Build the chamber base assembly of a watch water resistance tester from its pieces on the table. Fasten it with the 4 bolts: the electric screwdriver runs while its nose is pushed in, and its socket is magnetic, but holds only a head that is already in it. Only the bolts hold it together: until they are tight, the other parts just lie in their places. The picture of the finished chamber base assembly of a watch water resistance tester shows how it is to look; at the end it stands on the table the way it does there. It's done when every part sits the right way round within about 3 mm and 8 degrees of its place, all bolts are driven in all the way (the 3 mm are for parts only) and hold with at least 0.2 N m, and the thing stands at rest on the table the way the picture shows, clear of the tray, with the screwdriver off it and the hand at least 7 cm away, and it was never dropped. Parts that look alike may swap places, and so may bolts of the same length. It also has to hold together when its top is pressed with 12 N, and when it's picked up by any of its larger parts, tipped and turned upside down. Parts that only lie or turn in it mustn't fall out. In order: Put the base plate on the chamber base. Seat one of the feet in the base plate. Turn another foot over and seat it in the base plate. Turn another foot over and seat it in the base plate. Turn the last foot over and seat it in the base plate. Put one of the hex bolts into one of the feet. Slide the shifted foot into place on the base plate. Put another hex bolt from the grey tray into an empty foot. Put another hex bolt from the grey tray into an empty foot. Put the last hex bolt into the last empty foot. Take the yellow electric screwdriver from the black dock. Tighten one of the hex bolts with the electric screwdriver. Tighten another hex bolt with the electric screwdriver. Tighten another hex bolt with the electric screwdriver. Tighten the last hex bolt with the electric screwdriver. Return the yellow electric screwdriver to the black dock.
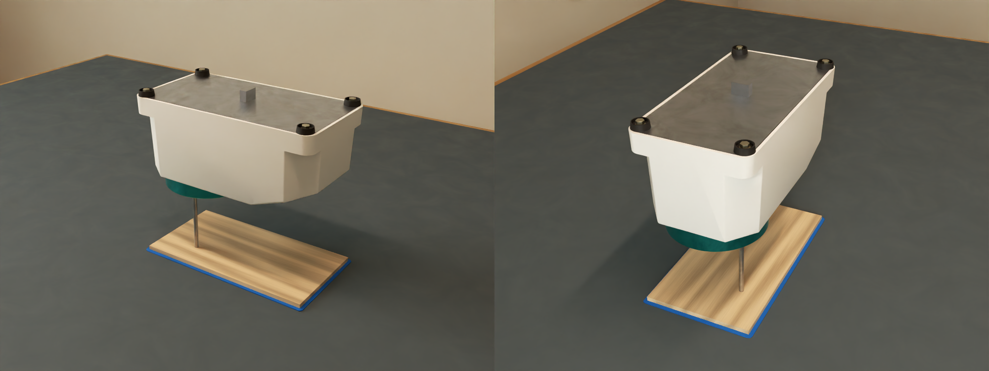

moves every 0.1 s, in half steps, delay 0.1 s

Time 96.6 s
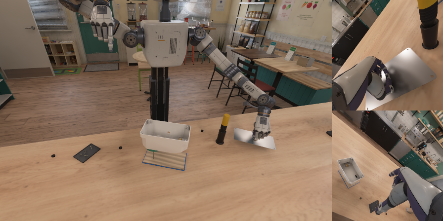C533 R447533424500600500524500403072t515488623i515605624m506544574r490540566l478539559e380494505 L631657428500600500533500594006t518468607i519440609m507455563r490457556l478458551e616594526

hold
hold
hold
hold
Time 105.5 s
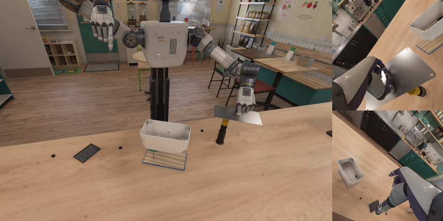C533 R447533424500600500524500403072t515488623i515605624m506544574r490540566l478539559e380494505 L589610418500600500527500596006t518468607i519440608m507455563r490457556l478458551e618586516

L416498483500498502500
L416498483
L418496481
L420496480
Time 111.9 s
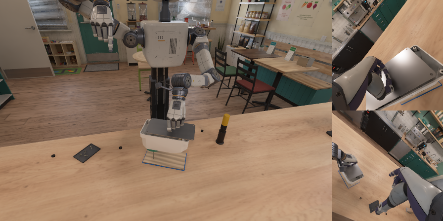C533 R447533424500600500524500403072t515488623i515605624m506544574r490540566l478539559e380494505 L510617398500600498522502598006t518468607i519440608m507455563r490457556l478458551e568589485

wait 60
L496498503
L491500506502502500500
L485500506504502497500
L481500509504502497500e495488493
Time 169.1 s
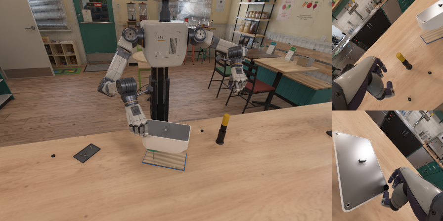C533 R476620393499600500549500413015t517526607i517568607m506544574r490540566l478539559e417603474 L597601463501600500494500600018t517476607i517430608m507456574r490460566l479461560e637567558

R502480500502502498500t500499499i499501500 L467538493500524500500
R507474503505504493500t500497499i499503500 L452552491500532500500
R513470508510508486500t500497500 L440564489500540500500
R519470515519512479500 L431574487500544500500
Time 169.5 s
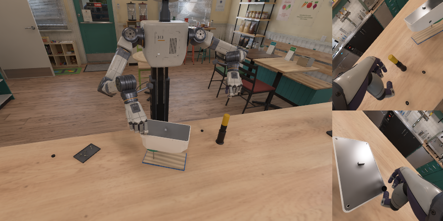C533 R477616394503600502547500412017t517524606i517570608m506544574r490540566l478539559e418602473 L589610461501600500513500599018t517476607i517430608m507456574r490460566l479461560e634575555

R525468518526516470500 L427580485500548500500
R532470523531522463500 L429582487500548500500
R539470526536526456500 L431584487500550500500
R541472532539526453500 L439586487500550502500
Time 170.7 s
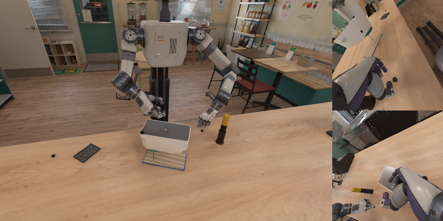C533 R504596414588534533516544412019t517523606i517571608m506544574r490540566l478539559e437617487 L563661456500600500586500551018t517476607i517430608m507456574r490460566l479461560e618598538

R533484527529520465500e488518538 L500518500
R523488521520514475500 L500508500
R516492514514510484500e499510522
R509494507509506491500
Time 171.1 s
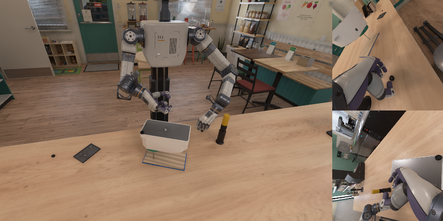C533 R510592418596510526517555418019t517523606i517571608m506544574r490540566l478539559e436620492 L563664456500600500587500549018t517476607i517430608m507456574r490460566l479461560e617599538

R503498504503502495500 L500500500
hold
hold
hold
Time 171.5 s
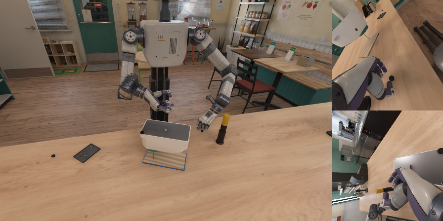C533 R511591419597504524517558420019t517523606i517571608m506544574r490540566l478539559e436621494 L563664456500600500587500549018t517476607i517430608m507456574r490460566l479461560e617599538

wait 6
L500502500
L500506500
L500510500
L500510500
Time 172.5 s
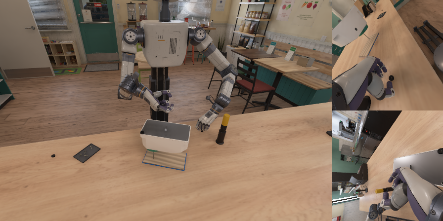C533 R511591419597504524517558420019t517523606i517571608m506544574r490540566l478539559e436621494 L563665456500600500587500549018t517476607i517430608m507456574r490460566l479461560e617599538

L500512500
L500512500
L500512500
L500510500
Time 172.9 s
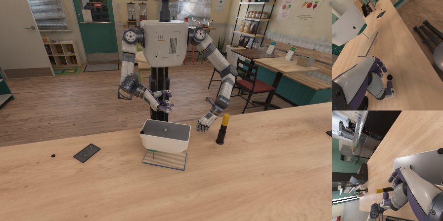C533 R511591419597504524517558420019t517523606i517571608m506544574r490540566l478539559e436621494 L563668456500600500587500549018t517476607i517430608m507456574r490460566l479461560e616600538

L500510500
L500508500
L500508500
L500506500
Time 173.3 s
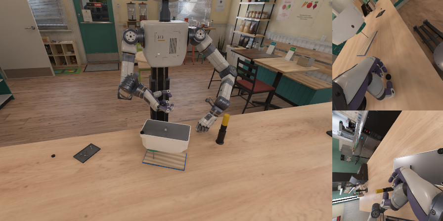C533 R511591419597504524517558420019t517523606i517571608m506544574r490540566l478539559e436621494 L563670456500600500587500549018t517476607i517430608m507456574r490460566l479461560e615600538

L500506500
L502508502
L500500500
Lt499499500
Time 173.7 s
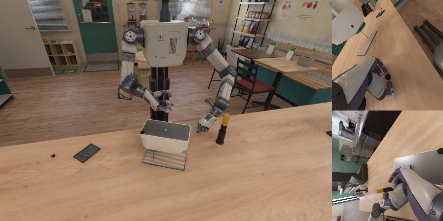C533 R511591419597504524517558420019t517523606i517571608m506544574r490540566l478539559e436621494 L563670456500600500587500549018t517476606i517431607m507456574r490460566l479461560e615601538

L500500500
hold
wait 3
Lt501499500i500501501
Lt501495500i501505500
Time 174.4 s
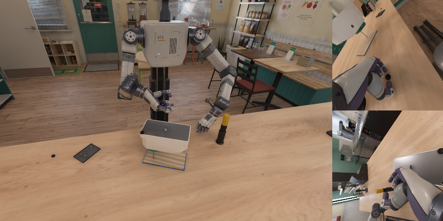C533 R511591419597504524517558420019t517523606i517571608m506544574r490540566l478539559e436621494 L563670456500600500587500549017t517475606i517431608m507456574r490460566l479461560e615601538

hold
L502502502i500505500
Li500505500
Lt500499500i500505500
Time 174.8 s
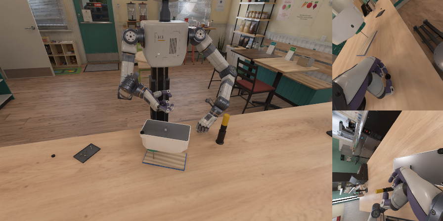C533 R511591419597504524517558420019t517523606i517571608m506544574r490540566l478539559e436621494 L563670456500600500587500549009t518470606i518436607m507456574r490460566l479461560e615600538

L500500500t500498500i501505500
Lt500497500i501505500
Lt500500499i500501499
Lt500498498i500502498m500500498r500500498l500500498
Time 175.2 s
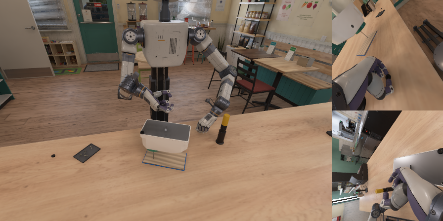C533 R511591419597504524517558420019t517523606i517571608m506544574r490540566l478539559e436621494 L563670456500600500587500549006t517470607i518441608m507456574r490460566l479461560e615600538

Lm500500497r500500497l501500497
Lt500497499i500503499m500500497r500500497
Lm500500497r500500497l501499497
Lm500500497r500500497
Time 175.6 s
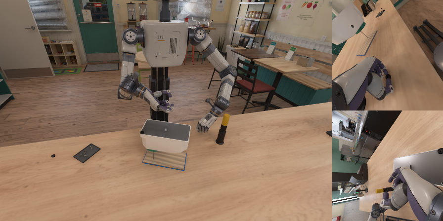C533 R511591419597504524517558420019t517523606i517571608m506544574r490540566l478539559e436621494 L563670456500600500587500549005t518468606i518440607m507456571r490460563l479461557e615600538

Lm500500497
Lm500500497r500499498l500499498
hold
Lr500499499
hold
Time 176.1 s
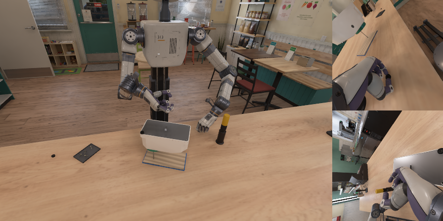C533 R511591419597504524517558420019t517523606i517571608m506544574r490540566l478539559e436621494 L563670456500600500587500549005t518468606i518440607m507456566r490459559l479459553e615600538

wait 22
R496500499
R489500496 L500498498t501499499
R477500494 L498490500
R466502489 L496482501
R460502490 L493474505499500504500
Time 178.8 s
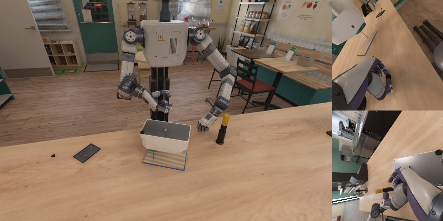C533 R509591419597504524517558420019t517523606i517571608m506544574r490540566l478539559e435620494 L563669456500600500587500549005t518468606i518441607m507456566r490459559l479459553e616600538

R460502490 L484464515498498511500t499498500i500504499
R470502493 L473456524499498518500
L463450534500496524500t499498499
R502500500 L452446542499494531500i501503498
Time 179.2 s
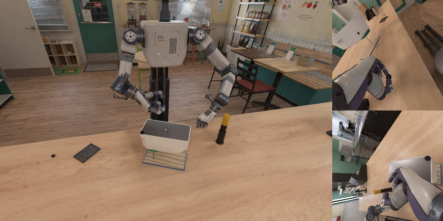C533 R501592416597504524517558420019t517523606i517571608m506544574r490540566l478539559e431619494 L560662459493600499586506550004t518468607i518441608m507456566r490459559l479459553e618598541

R517500505 L443444551498494537500
R524500508 L439440550496494539500
R523500506 L440438542496494541500
R517502503 L437434526498494541500
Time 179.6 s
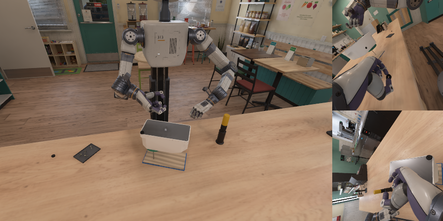C533 R504592417597504524517558420019t517523606i517571608m506544574r490540566l478539559e432620494 L548649468470595496580528553004t518468607i519441608m507456566r490459559l479459553e620597552

R512502502 L438432508498494541500
L440430489498494541500
R502500500 L443426475496494541500
L445424462496492541500
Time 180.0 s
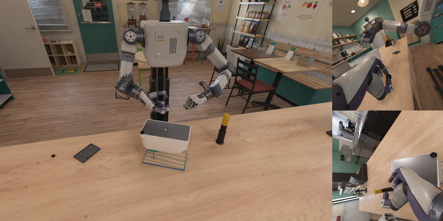C533 R506592418597504524517558420019t517523606i517571608m506544574r490540566l478539559e433620494 L532632470441580492564553556004t518468607i519441608m507456566r490459559l479459553e616603556

L450428455496492541500
L453432449498494541500t500498499
L456436440498494541500
L465440431496492541500e430544456
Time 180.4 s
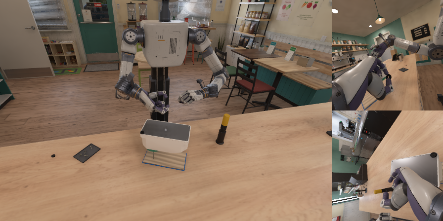C533 R506592418597504524517558420019t517523606i517571608m506544574r490540566l478539559e433620494 L521616460420559488543570557004t518468607i519441608m507456566r490459559l479459553e604612550

L471448421496492541500
L478454414496492539500
L482456410496492539500
R500500500 L481460408496492539500
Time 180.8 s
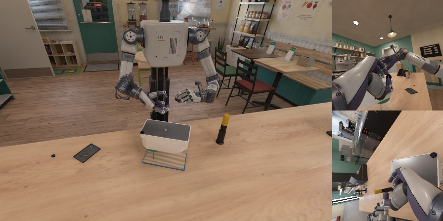C533 R506592418597504524517558420019t517523606i517571608m506544574r490540566l478539559e433620494 L515604443407533482517580557004t518468607i519441608m507456566r490459559l479459553e586620538

L482462410498494539500
L483464418497494535500e419500436
L485470431498494529500
L490476447497494523500
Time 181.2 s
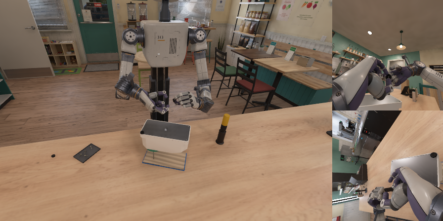C533 R506592418597504524517558420019t517523606i517571608m506544574r490540566l478539559e433620494 L511595424403507477493583556004t518468607i519441608m507456566r490459559l479459553e569621525

L492484465499496516500
L495490481
L498496490500498502500
hold
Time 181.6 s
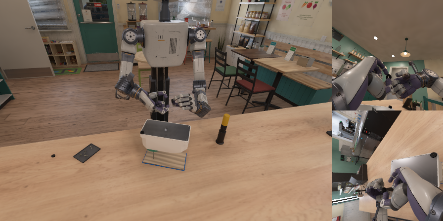C533 R506592418597504524517558420019t517523606i517571608m506544574r490540566l478539559e433620494 L509592418403497476484582555004t518468607i519441608m507456566r490459559l479459553e563620521

hold
hold
hold
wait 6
Lt501498498
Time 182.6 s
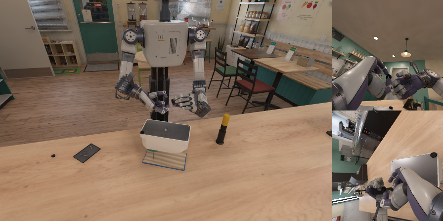C533 R506592418597504524517558420019t517523606i517571608m506544574r490540566l478539559e433620494 L510592417403497475483582555004t518468607i519441608m507456566r490459559l479459553e563620520

Li500503499
R504500501500498500500
R508500501498496502500
R515502504499496504500 Lt499498499
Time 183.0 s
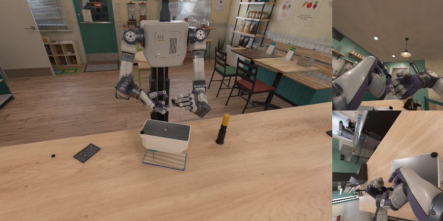C533 R507592418597504525518558420019t517523606i517571608m506544574r490540566l478539559e433620494 L510592417403497475483582555004t519467606i518441608m507456566r490459559l479459553e563620520

R519502505499496506500
R521502507501496504500
R517502505 Li501504498
R512502502500498500500
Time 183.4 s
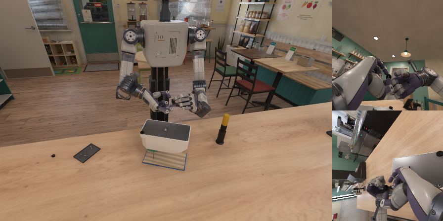C533 R511593419596507527518558420019t517523606i517571608m506544574r490540566l478539559e435619492 L510592417403497475483582555004t518467607i518441608m507456566r490459559l479459553e563620520

R506500501
hold
R500500502
hold
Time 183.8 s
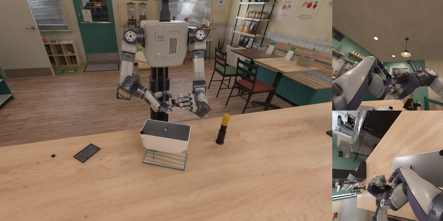C533 R512593419596507528519558420019t517523606i517571608m506544574r490540566l478539559e435619492 L510592417403497475483582555004t518468607i518441608m507456566r490459559l479459553e563620520

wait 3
Rt500505500i500495500
hold
Ri501495500
Ri501495500
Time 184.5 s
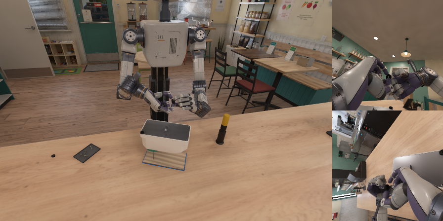C533 R512593420596507528519558420013t517527606i517567608m506544574r490540566l478539559e435619492 L510592417403497475483582555004t518468607i518441608m507456566r490459559l479459553e563620520

Rt500501500i500495500
Rt500502500i500495500
Rt500503500i500495500
Rt501504500i501495500
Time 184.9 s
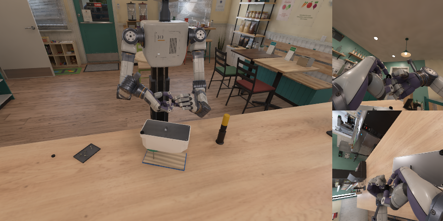C533 R512593419596507528519558420008t517529607i518561608m506544574r490540566l478539559e435619492 L510592417403497475483582555004t518468607i518441608m507456566r490459559l479459553e563620520

Rt500504500i500500499
Rt500500499i500499499
Rt500501498i500496498m500500499r500500499l500500499
Rt501502498i501495498m500500497r500500497l501500497
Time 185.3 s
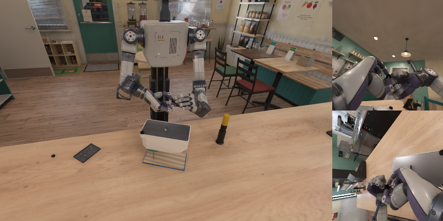C533 R512593419596507528519558420005t517531606i518560608m506544574r490540566l478539559e435619492 L510592417403497475483582555004t518468607i518441608m507456566r490459559l479459553e563620520

hold
Ri501495498m500500497r500500497l501501497
Rm500500497r500500497 L498500500
Rm500500497l500500498
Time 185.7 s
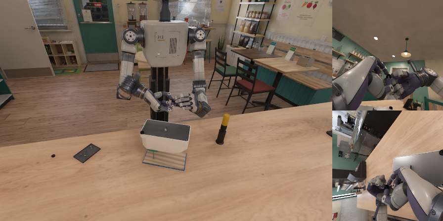C533 R512593419596507528519558420004t518532606i518560608m506544571r490540563l479539556e435619492 L510592417403497475483582555004t518468607i518441608m507456566r490459559l479459553e563620520

Rm500500497r500500497l500500498
R502500500m500500497l500501498
Rm500500497r500501498
Rm500501498l500501499 Lt500499499i500502499
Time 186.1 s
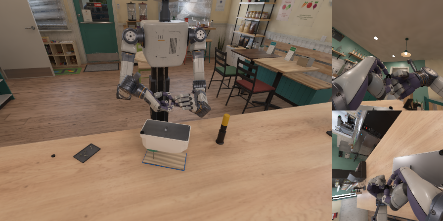C533 R512593419596507528519558420004t518532606i518560608m506544567r490540559l479540554e435619492 L510592417403497475483582555004t518467607i518441608m507456566r490459559l479459553e563620520

Rt500502499r500501499 Lt500499500i500501500
Rr500501499 Lt500502500i500498500
Rr500501499 Lt500504500i500496500
Lt499508501i499491500m500500501r500500501l500500501
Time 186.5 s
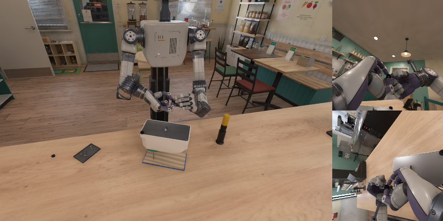C533 R512593419596507528519558420005t518532606i518559608m506545565r490542558l478541553e435619492 L510592417403497475483582555006t518468606i518440608m507456566r490459559l479459553e563620520

L500500500t499507500i499490500m500500504r500501503l500501502
Lt499504500i499494500m500500506r500501505
Lm500500505l500500502
Lm500500504l500500502
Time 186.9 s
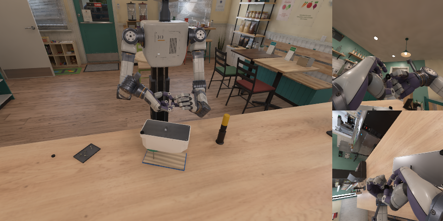C533 R512593419596507528519558420005t518532607i518559608m506545565r490542558l478541553e435619492 L509592417403497475483582555018t517476607i517430608m507456571r490460563l479460555e563620520

Li500501500r500500502
Ll500500502
Ll500500502
Ll500501502
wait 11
R498500500 L502500500
R496498499 L504500501
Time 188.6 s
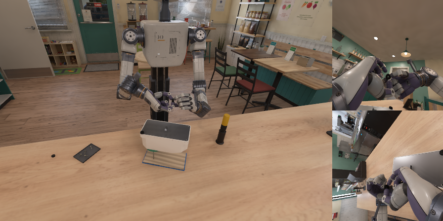C533 R512593419596507528519558420005t518532607i518559608m506545565r490542558l478541553e435619492 L509592417403497475483582555017t517476607i517431608m507457574r490460566l479461559e563620520

R491498497 L511500502
R487498496 L517500503
R483500495 L521494505
R480500491498500502500 L521484507504498497500
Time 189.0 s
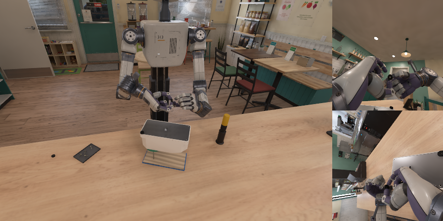C533 R510592419596507528519558420005t518532607i518559608m506545565r490542558l478541553e434619492 L512592418403497475483582555017t517476607i517431608m507457574r490460566l479461559e565620521

R484502486495498509500 L519468507507496493500
R491504479491496518500 L517450507508496489500e562492506
R502510471486496528500 L513430504512494484500
R512516462482494539500 L509416503515492479500
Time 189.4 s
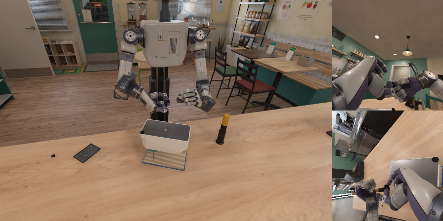C533 R507593415594517529515555418005t518532607i518559608m506545565r490542558l478541553e431616486 L516584419404505473487580559017t517476607i517431608m507457574r490460566l479461559e577618522

R521518456477492548500 L513410508517490477500
R529522453474490555500 L523418515517488477500e675376468
R533522452473490557500 L536436523517488477500
R533522454474490555500 L549456529517490477500
